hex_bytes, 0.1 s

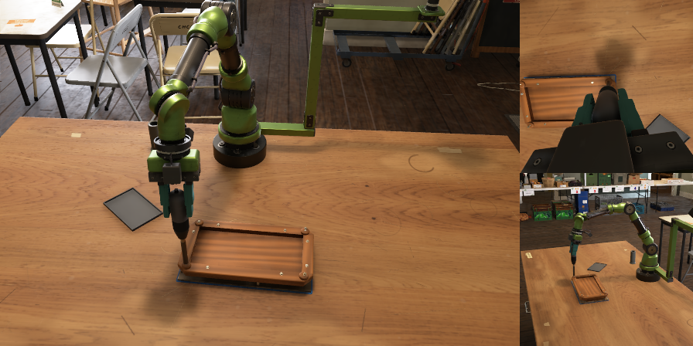R -159 616 668, 1 97 -24, -100 0 -4, 35. Camera 830, 1 61 79, 100 -1 0

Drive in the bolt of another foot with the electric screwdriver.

80D801803800800800BCB
